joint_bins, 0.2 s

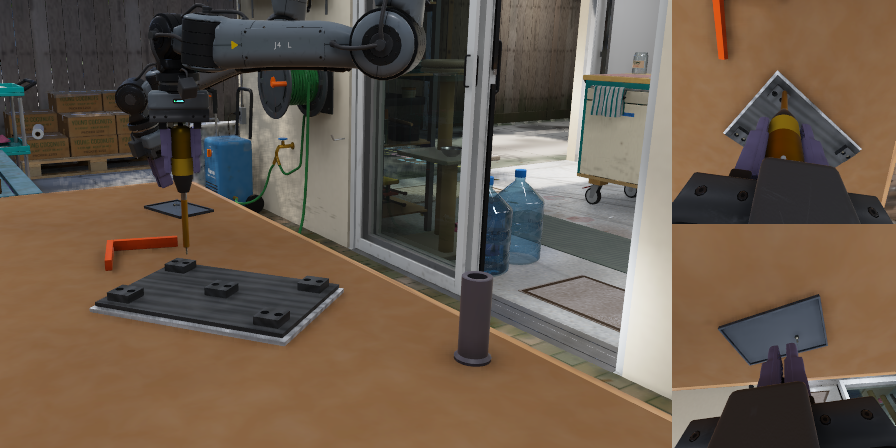R joints -3 12 25 71 -8 -87 -36, 292 -506 72, -28 -8 -96, 29 -96 -1, 8. L joints 0 -3 -37 94 -27 -97 -37, 326 -31 192, 0 2 -100, -98 19 0, 35. Torso joints 648. Base. Camera 517 1144 400, -36 -90 -26, -93 37 1

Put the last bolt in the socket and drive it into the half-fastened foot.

137 135 127 100 128 145 126 24 128 128 128 128 128 128 128 70 128 128 128 128
